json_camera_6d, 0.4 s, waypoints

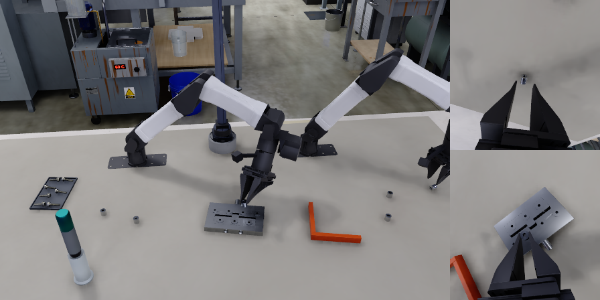R 57 140 1157, -28 96 5, -83 -26 49, 15. L 641 87 1247, 11 78 61, -40 -53 75, 31. Camera 847, -1 -81 -58
{"right": {"position": [0.057, 0.140, 1.157], "rotation": [-0.481, -0.094, -0.871, -0.832, -0.265, 0.488], "gripper": 0.015}, "left": {"position": [0.641, 0.087, 1.247], "rotation": [-0.910, 0.328, -0.252, -0.398, -0.528, 0.750], "gripper": 0.031}}

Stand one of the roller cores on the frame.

{"right": {"position": [0.056, 0.146, 1.160], "rotation": [-0.445, -0.093, -0.891, -0.846, -0.282, 0.452], "gripper": 0.012}, "left": {"position": [0.641, 0.087, 1.246], "rotation": [-0.911, 0.327, -0.252, -0.397, -0.527, 0.751], "gripper": 0.031}}
